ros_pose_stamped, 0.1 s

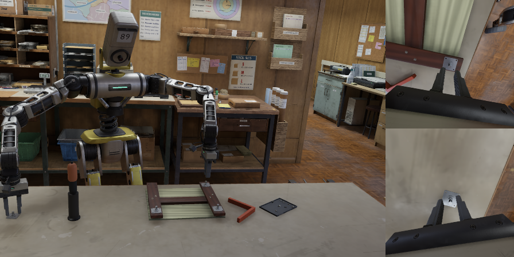R 419 -538 782, 0 0 -100, -2 -100 0, 30. L 536 272 849, 0 1 -100, -93 36 0, 22. Base. Camera 1821 -637 1515, -81 51 -28, 52 85 6
right_pose: {position: {x: 0.4193, y: -0.5384, z: 0.7821}, orientation: {x: -1.000, y: 0.011, z: 0.000, w: 0.000}}
right_gripper: {position: 0.0303}
left_pose: {position: {x: 0.5365, y: 0.2718, z: 0.8489}, orientation: {x: -0.567, y: 0.823, z: 0.003, w: 0.001}}
left_gripper: {position: 0.0220}
base: {forward: 0.0000, left: 0.0000, turn_left: 0.000}

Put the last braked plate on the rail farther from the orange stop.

right_pose: {position: {x: 0.4194, y: -0.5394, z: 0.7820}, orientation: {x: -1.000, y: 0.011, z: 0.000, w: 0.000}}
right_gripper: {position: 0.0003}
left_pose: {position: {x: 0.5365, y: 0.2718, z: 0.8488}, orientation: {x: -0.567, y: 0.823, z: 0.003, w: 0.001}}
